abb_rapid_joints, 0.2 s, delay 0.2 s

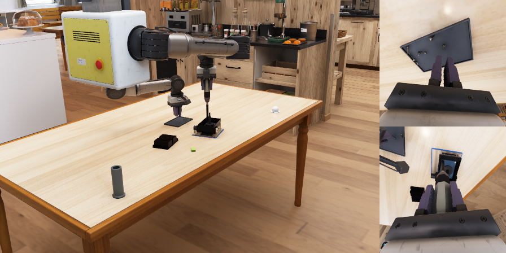R joints 82 26 -97 91 82 -80 -149, 547 -95 231, 1 0 -100, 56 -83 1, 30. L joints 37 13 -48 74 32 -94 103, 547 108 55, 2 5 -100, -89 45 0, 9. Torso joints 421. Base. Camera -1042 -1236 733, 74 58 -34, 61 -79 -3
T_ROB_R: MoveAbsJ [82.2,26.2,-97.3,90.6,82.5,-79.7,-148.6], vmax, fine, tool0;
T_ROB_R: g_MoveTo 30.5;
T_ROB_L: MoveAbsJ [37.3,12.7,-48.1,74.1,31.7,-93.8,102.8], vmax, fine, tool0;
T_ROB_L: g_MoveTo 9.1;
Set_torso [420.7];
Set_base [0.0,0.0,0.0];

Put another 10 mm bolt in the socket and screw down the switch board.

T_ROB_R: MoveAbsJ [82.1,26.1,-97.3,90.5,82.3,-79.6,-148.6], vmax, fine, tool0;
T_ROB_R: g_MoveTo 0.0;
T_ROB_L: MoveAbsJ [36.7,11.7,-48.7,68.8,31.0,-88.6,99.7], vmax, fine, tool0;
T_ROB_L: g_MoveTo 9.5;
Set_base [0.0,-0.1,0.0];
